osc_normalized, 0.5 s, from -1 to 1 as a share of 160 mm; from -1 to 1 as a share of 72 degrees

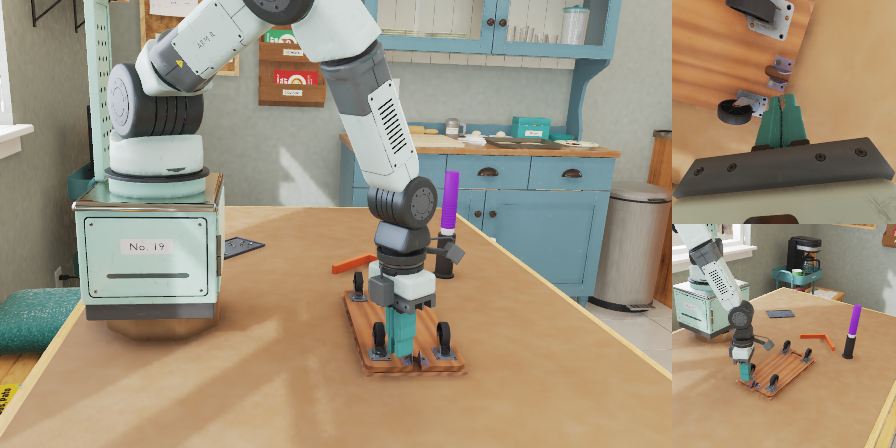R 367 -231 52, 6 2 -100, 44 -90 1, 6. Camera 144 -1026 453, 14 95 -26, 99 -14 4

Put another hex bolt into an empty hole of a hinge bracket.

[0.025, 0.018, -0.092, 0.000, 0.000, 0.000, 1.00]
